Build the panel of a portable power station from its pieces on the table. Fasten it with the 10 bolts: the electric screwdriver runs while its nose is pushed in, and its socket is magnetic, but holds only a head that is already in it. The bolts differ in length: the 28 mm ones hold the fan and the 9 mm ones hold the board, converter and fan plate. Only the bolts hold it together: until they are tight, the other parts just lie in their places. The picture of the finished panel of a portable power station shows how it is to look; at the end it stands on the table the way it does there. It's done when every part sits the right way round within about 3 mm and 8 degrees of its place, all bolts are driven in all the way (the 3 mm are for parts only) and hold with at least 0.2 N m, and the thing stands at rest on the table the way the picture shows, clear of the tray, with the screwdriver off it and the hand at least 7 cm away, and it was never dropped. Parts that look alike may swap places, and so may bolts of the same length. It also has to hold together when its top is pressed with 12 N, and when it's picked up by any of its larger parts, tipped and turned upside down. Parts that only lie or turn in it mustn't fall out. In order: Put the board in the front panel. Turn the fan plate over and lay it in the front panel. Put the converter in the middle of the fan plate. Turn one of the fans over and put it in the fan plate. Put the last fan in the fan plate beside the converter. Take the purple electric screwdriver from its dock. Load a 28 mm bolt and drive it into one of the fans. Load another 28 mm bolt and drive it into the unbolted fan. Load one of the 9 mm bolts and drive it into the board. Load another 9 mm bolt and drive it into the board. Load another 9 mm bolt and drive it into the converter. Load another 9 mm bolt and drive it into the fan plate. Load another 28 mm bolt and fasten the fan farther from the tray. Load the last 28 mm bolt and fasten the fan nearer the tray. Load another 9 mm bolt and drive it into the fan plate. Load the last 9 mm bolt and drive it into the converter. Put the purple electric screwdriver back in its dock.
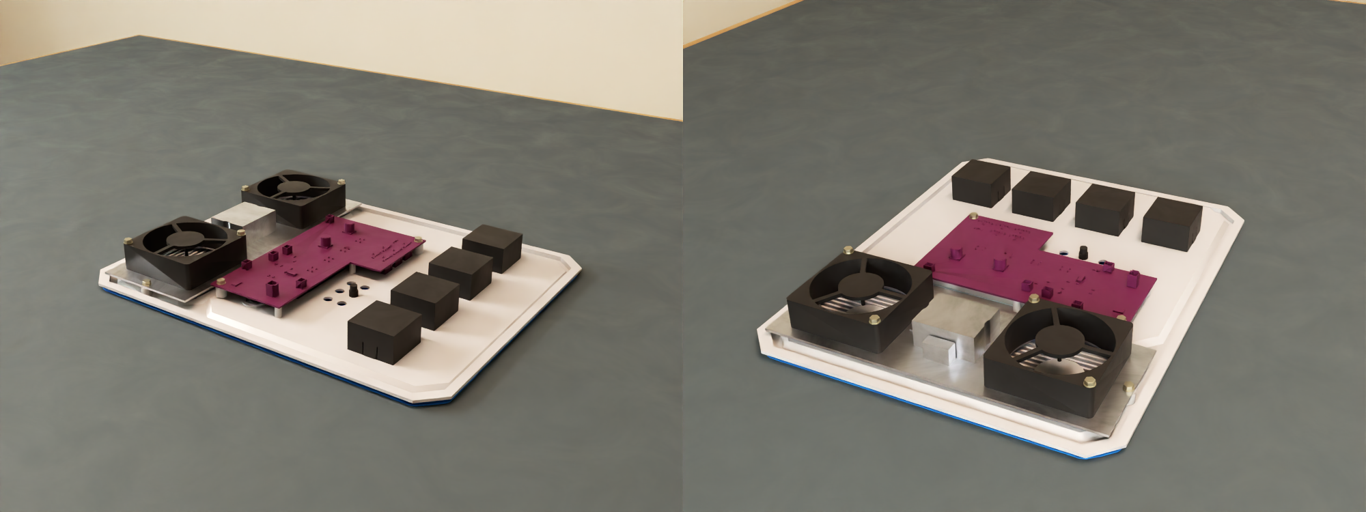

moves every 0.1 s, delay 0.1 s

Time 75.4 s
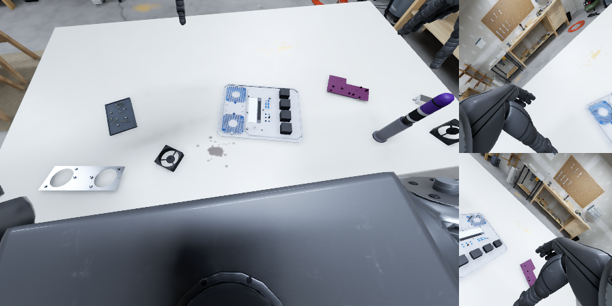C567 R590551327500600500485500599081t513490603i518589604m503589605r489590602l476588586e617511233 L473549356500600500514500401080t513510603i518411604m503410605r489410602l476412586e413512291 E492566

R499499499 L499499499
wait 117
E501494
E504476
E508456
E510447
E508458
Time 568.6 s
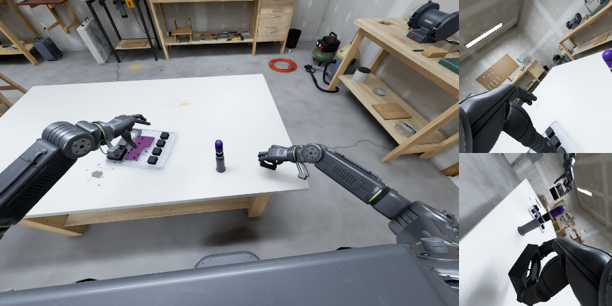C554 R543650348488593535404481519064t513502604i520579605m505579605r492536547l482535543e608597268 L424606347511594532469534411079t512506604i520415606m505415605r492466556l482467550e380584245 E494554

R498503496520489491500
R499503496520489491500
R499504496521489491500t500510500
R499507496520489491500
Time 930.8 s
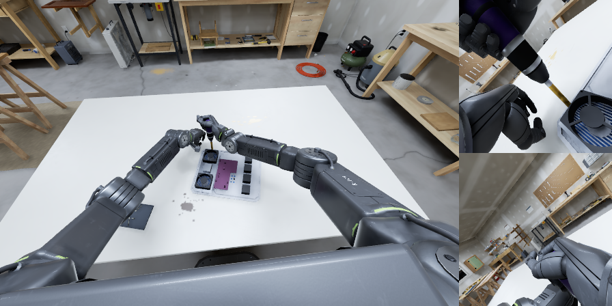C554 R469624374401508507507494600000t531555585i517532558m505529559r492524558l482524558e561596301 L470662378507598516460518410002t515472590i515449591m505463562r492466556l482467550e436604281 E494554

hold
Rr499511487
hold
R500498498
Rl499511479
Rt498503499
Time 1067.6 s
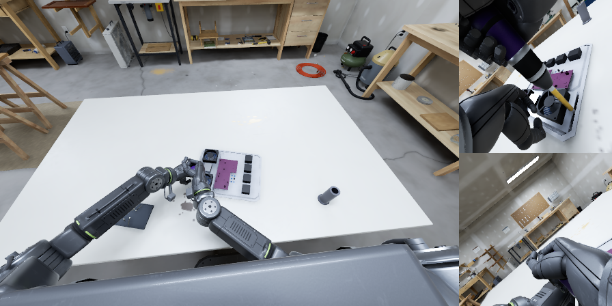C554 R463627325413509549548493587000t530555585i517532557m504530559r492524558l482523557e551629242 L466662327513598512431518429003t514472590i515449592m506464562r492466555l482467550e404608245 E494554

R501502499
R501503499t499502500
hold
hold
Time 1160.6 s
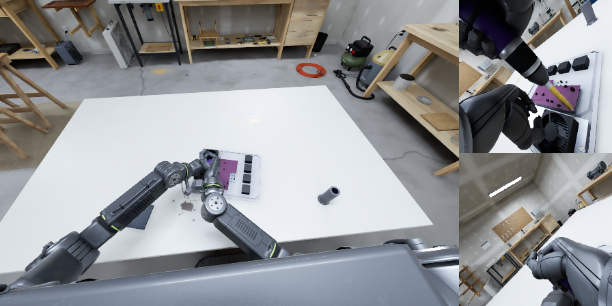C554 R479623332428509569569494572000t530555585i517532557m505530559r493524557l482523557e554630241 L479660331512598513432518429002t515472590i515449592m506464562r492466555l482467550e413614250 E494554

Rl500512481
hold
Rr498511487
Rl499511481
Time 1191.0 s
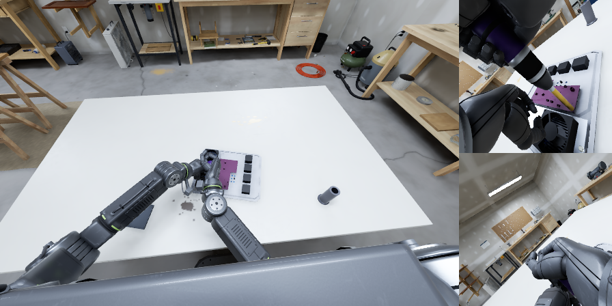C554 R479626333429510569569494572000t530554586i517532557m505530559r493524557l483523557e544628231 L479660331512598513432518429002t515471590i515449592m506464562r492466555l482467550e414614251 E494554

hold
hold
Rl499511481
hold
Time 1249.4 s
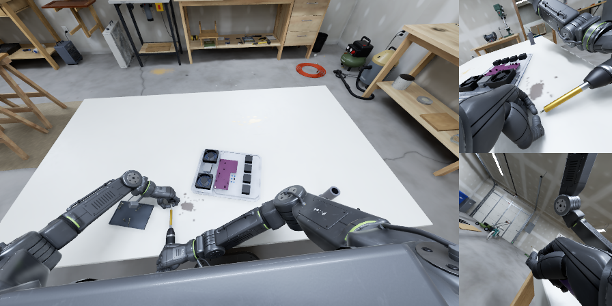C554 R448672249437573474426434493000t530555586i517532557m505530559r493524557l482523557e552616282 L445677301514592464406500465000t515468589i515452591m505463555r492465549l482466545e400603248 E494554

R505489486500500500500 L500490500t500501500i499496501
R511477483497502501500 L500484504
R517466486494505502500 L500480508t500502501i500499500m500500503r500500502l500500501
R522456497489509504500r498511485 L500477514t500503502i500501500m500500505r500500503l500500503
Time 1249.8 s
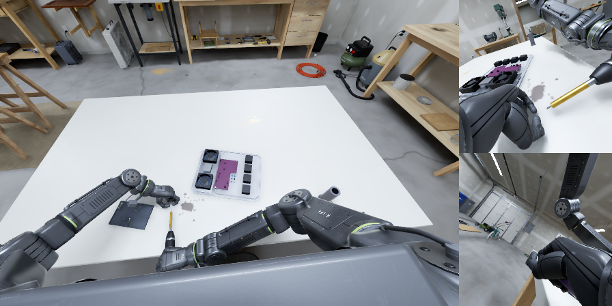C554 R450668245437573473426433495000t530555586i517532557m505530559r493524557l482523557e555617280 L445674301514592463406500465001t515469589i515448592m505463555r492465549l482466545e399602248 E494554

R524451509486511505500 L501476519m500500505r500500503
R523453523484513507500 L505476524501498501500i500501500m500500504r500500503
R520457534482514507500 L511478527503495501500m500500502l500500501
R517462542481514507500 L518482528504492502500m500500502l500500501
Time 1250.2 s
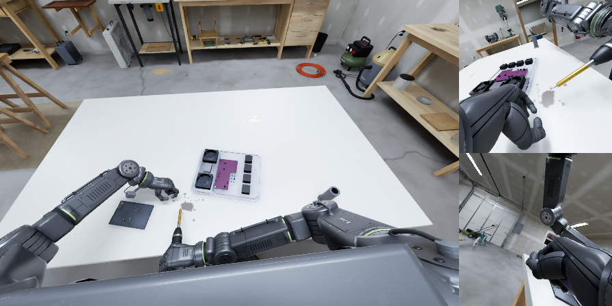C554 R456654248430565470429431514000t530555586i517532557m505530559r492524557l482523557e570620274 L445667308514592464407500464002t515471590i515449592m505463561r492465553l482466548e398600251 E494554

R516464547481514507500 L524487527505490502500r500500501l500500501
R517466550481514507500 L528490526506489502500r500501502l500501502
R518467552482515507500 L531492525507488502500
R518468554482515507500e522485512 L532493525507487502500
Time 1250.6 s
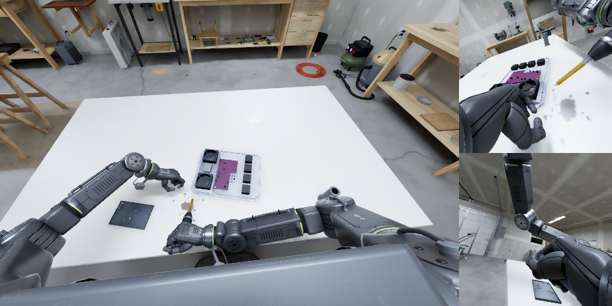C554 R461642262422554469438432538000t530555586i517532557m505530559r492524557l482523557e579616276 L452663316515594470411500455003t515472591i515449592m505464562r492466555l482467549e400601254 E494554

R519469555482515507500 L532494525507487502500
R520470557482514507500 L532494525507487502500
R521472558483514507500r499511486 L531493526507487502500
R522474558483514507500 L532493525508487502500
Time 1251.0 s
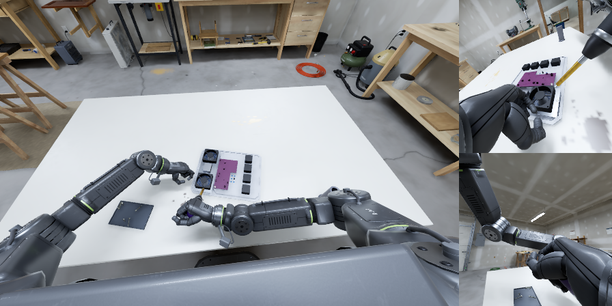C554 R466633280414542472450438560000t530555586i517532557m505530559r492524557l482523557e586611279 L461661325516596479418501443003t515472591i515449592m505464562r492466555l482467550e403602257 E494554

R523475557483514506500 L532493525508487502500
R524476557484513506500t499502499 L533493524508488502500
R525478558484513506500 L532493525507487502500
R526480559484513506500e514484507 L532494525507487502500
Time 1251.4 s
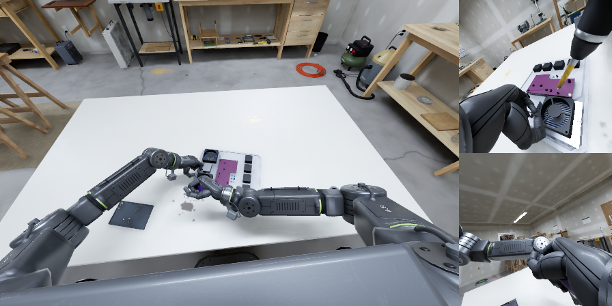C554 R472625298408531478464448577000t530555586i517532557m505530559r493524557l482523557e591607281 L471660333516598488426504433003t515472591i515449592m505464562r492466555l482467550e408604260 E494554

R527482559484513506500 L532494526507487502500
R528483559484513505500 L532495525507487503500
R528484559485513505500 L532494525507487503500
R529485559485513505500 L532494525507487503500
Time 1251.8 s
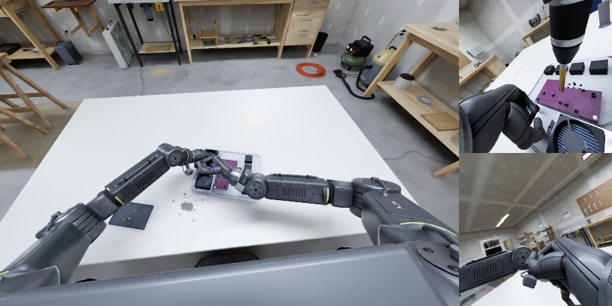C554 R480619316404522485477461589000t530555586i517532557m505530559r493524557l482523557e596602283 L480658342515599497436507424003t515472591i515449592m505464562r492466555l482467550e415607265 E494554

R530487558485512505500e508486507 L531494525508487502500
R531488558485512505500 L531495525508488502500
R532490557485512505500 L531495524507488502500
R532491557485512505500 L530495523507488503500
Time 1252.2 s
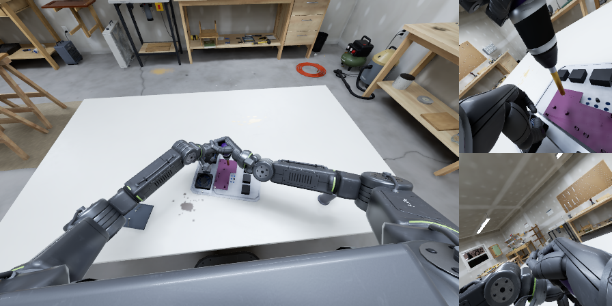C554 R489615335401515494491476597000t530555586i517532557m505530559r493524557l482523557e598598285 L489657350512599506446512417003t515472591i515449592m505464562r492466555l482467550e424610269 E494554

R532494555486512505500i499506489 L529495522506488503500
R527503547488510504500 L525498519506490503500
R522512536490508502500 L521502515505491502500
R513518523494505501500m499508484 L515506510
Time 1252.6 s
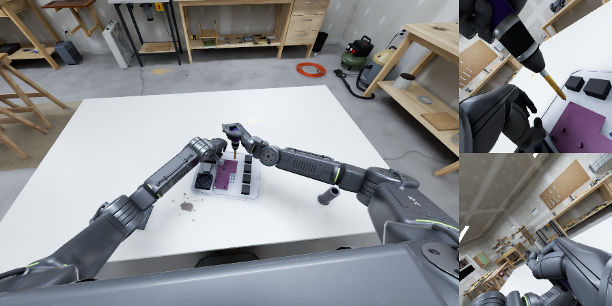C554 R497614352400509504503490599000t530555586i517532557m505530559r493524557l482523557e599596286 L498656357509599513456515412003t515472591i515449592m505464562r492466555l482467550e436612272 E494554

R507520512 L510509506503496501500
R502517504 L506510503
R500514500 L502511501
R499508499
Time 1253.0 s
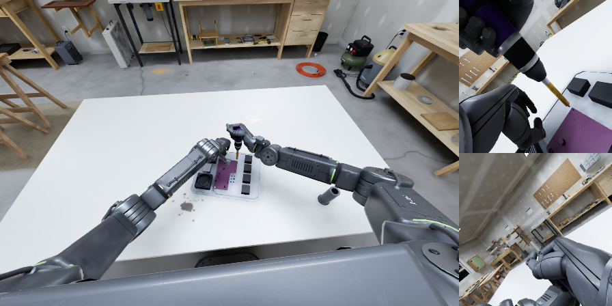C554 R500620356401508506506494600000t530555586i517532557m504530559r493524557l482523557e597597287 L501659360507599516459517410003t515472591i515449592m505464562r492466555l482467550e442613273 E494554

hold
R499501499499501499500
hold
hold
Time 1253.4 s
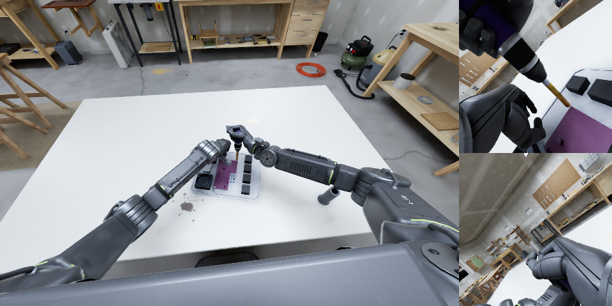C554 R500622356401508507507494600000t530555586i517532557m504530559r493524557l482523557e597597287 L501660360507598516459517410003t515472591i515449592m505464562r492466555l482467550e443613273 E494554

R500499498500500499500
hold
R500499499m500508484
hold
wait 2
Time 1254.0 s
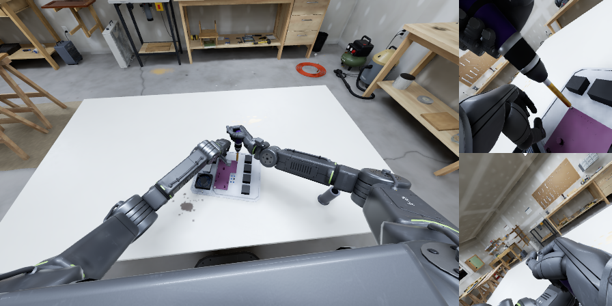C554 R500622356401508507507495600000t530555586i517532557m504530559r493524557l482523557e597598286 L501660360507598516459517410003t515472591i515449592m505464562r492466555l482467550e443613273 E494554

hold
hold
hold
hold
hold
hold
Rt499502498
hold
Ri500505489
hold
hold
hold
Rt499501500
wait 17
Rt499502499
hold
hold
hold
hold
Rm500508483
hold
Ri500506489
hold
R498499498
R498500498
hold
R499501499
hold
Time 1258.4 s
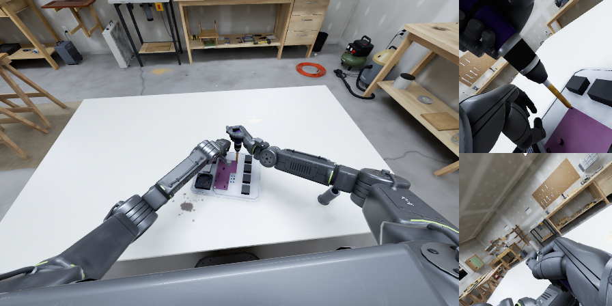C554 R500622356401508507507495600000t530555585i517532557m505530559r493524557l482523557e597598286 L501660360507598516459517410003t515472591i515449592m505464562r492466555l482467550e443613273 E494554

hold
R499501499
hold
R499501498m500508484
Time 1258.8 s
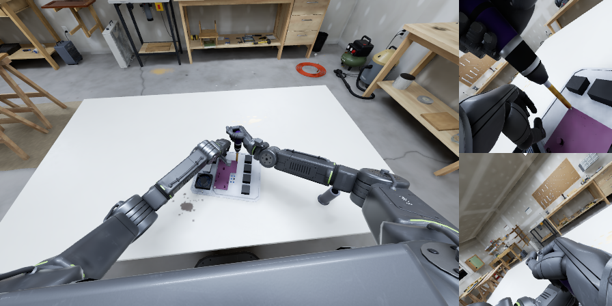C554 R500622356401508507507495600000t530555585i517532557m505530559r493524557l482523557e596598286 L501660360507598516459517410003t515472591i515449592m505464562r492466555l482467550e443613273 E494554

R499502498
R499502498
R499503499
R499504499
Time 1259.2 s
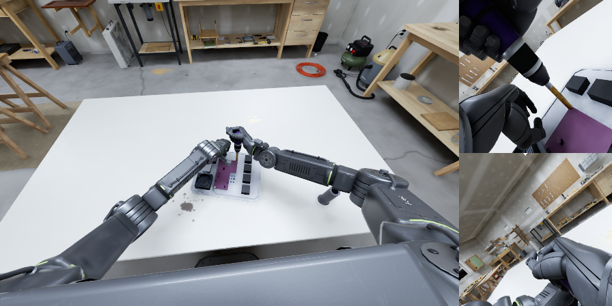C554 R500623356401509507507495600000t530555585i517532557m505530559r493524557l482523557e596598286 L501660360507598516459517410003t515472591i515449592m505464562r492466555l482467550e443613273 E494554

R499504499
R499498498
hold
R500498499
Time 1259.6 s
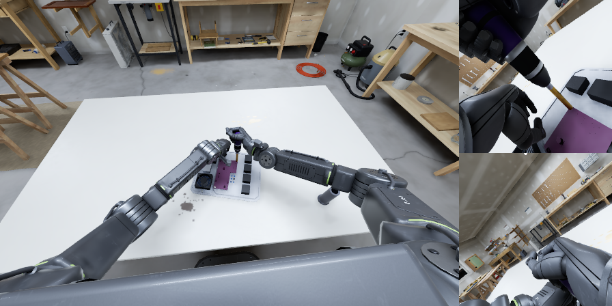C554 R499624357401509507507494600000t530555585i517532557m505530559r493524557l483523557e596598287 L501660360507598516459518410003t515472591i515449592m505464562r492466555l482467550e443613273 E494554

hold
hold
R499498498t499503499m499508484
hold
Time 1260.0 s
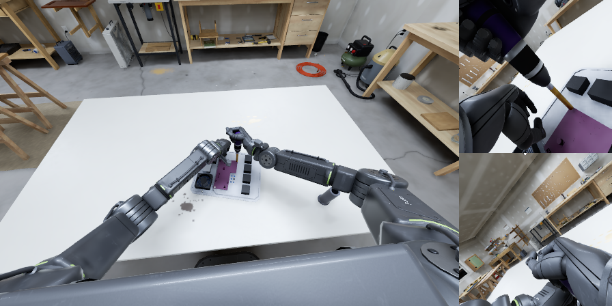C554 R500624356401509507507495600000t530555585i517532557m505530559r493524557l482523557e596598286 L501660360507598516459517410003t515472591i515449592m505464562r492466555l482467550e443613272 E494554

hold
hold
hold
hold
hold
hold
Rt499502498i499506489
hold
hold
hold
hold
hold
hold
hold
hold
Rm500508484
hold
Ri500506489
hold
hold
hold
hold
Rt499501500
hold
hold
hold
hold
hold
hold
hold
hold
hold
Rt498502499
hold
hold
Rt499502498
hold
hold
Rt499502499
hold
hold
hold
hold
hold
hold
hold
hold
hold
hold
hold
hold
Rl498511482
hold
hold
Rl499511482
hold
hold
hold
hold
hold
hold
hold
hold
hold
hold
hold
hold
Rt500503499
hold
Rl499511481
hold
hold
hold
Rt498502498
hold
hold
hold
hold
Rm500508483
hold
hold
hold
hold
hold
Rt499502500
hold
hold
Rl500512482
hold
Rt499502498
hold
Rm499508484l499511481
hold
hold
hold
Rl498511482
hold
hold
hold
hold
hold
hold
hold
hold
hold
hold
Rm500508483
hold
hold
hold
Rt498502499
hold
hold
hold
hold
hold
hold
hold
Rt499502499m500508484
hold
hold
Rl499511481
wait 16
Rm499508484
hold
hold
Rt500501499
hold
hold
hold
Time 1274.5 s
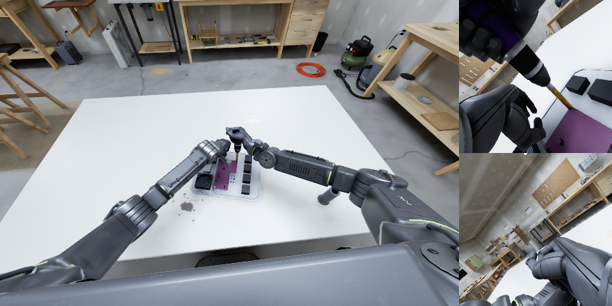C554 R500624356401509507507495600000t530555585i517532557m505530559r493524557l482523557e596598286 L501660360507598516459517410003t515472591i515449592m505464562r492466555l482467550e443613273 E494554

Rt499502499
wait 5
Rm500508484
hold
hold
Ri499506490
hold
hold
hold
Rt498502499
hold
R500500499
R500502499
R500503499
R499505498
hold
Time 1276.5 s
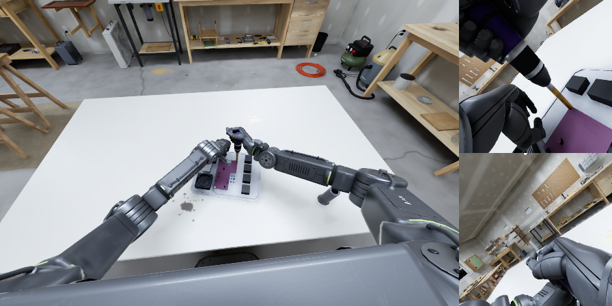C554 R500624357401509507507495600000t529555585i517532557m505530559r493524557l482523557e596598287 L501660360507598516459518410003t515472591i515449592m505464562r492466555l482467550e443613273 E494554

R499503499t499502499
hold
hold
hold
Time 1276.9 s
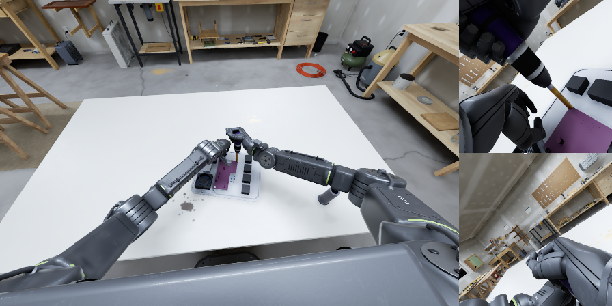C554 R500625357401509507507495600000t529555585i517532557m505530559r493524557l482523557e595598287 L501660360507598516459517410003t515472591i515449592m505464562r492466555l482467550e443613273 E494554

R500502498r499511485
Ri500506489
hold
R500502498
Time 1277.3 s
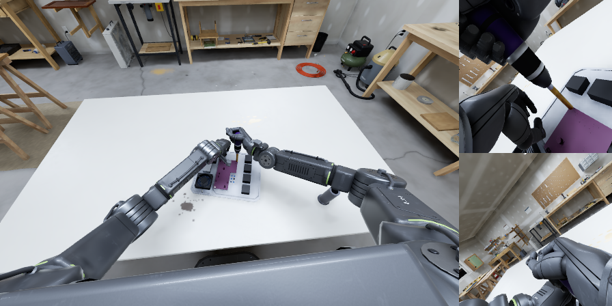C554 R500625357401509507507495600000t529555585i517532557m505530559r493524557l482523557e595598287 L501660360507598516459518410003t515472591i515449592m505464562r492466555l482467550e443613273 E494554

hold
R500502498
hold
hold
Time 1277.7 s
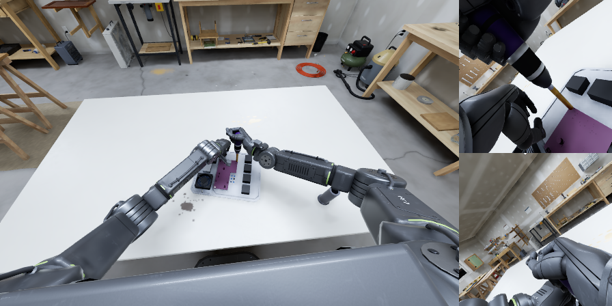C554 R500625357401509507507495600000t529555585i517532557m505530559r493524557l483523557e595598287 L501660360507598516459518410003t515472591i515449592m505464562r492466555l482467550e443613273 E494554

R500502498
hold
hold
Ri499506489
